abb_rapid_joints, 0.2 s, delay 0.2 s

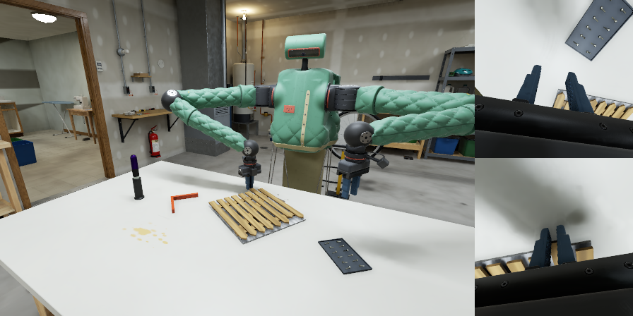R joints 91 43 -126 137 -117 66 41, 452 -140 25, 0 0 -100, -85 52 0, 10. L joints 87 67 -97 125 -97 83 118, 614 329 173, 0 0 -100, 86 -51 0, 38. Torso joints 677. Base. Camera 1445 339 539, -83 -46 -31, -48 87 0
T_ROB_R: MoveAbsJ [91.5,43.1,-126.3,137.3,-117.4,66.0,41.1], vmax, fine, tool0;
T_ROB_R: g_MoveTo 10.5;
T_ROB_L: MoveAbsJ [87.1,67.3,-96.5,125.0,-96.8,82.9,117.7], vmax, fine, tool0;
T_ROB_L: g_MoveTo 37.7;
Set_torso [676.8];
Set_base [0.0,0.0,0.0];

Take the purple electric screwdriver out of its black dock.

T_ROB_R: MoveAbsJ [91.3,42.6,-126.0,136.9,-117.1,66.0,41.3], vmax, fine, tool0;
T_ROB_R: g_MoveTo 9.7;
